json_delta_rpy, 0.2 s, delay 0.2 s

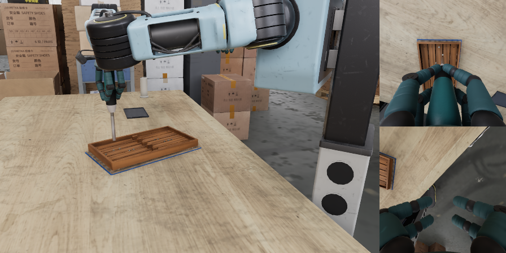R 395 -340 278, 0 0 -100, 1 -100 0, 30, tips 19 -23 109, 19 23 109, -19 23 109, -19 -23 109. L 522 181 194, -1 0 -100, 93 -36 0, 1, tips 20 7 129, 19 -10 131, -19 -5 129, -19 7 131. Base. Camera -132 851 411, 47 -82 -32, -86 -50 2

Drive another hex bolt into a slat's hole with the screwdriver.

{"left": {"position": {"x": -0.4, "y": 0.5, "z": -8.1}, "grip": 0.00}}
